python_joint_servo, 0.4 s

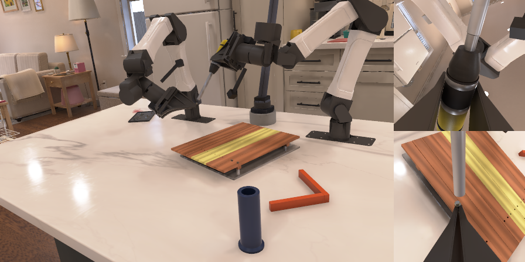R joints 11 15 106 69 37 40, 294 -97 141, -26 76 -59, 63 60 49, 2. L joints 49 -20 143 -43 34 -28, 200 -55 265, -25 -96 10, 79 -15 59, 32. Camera 1110 585 411, -73 -60 -32, -61 79 -10
right.servo_j([0.199, 0.261, 1.848, 1.208, 0.643, 0.695])
right.gripper.move(0.002)
left.servo_j([0.851, -0.348, 2.492, -0.748, 0.599, -0.495])
left.gripper.move(0.032)

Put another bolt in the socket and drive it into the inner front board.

right.servo_j([0.206, 0.241, 1.849, 1.212, 0.643, 0.707])
right.gripper.move(0.000)
left.gripper.move(0.026)
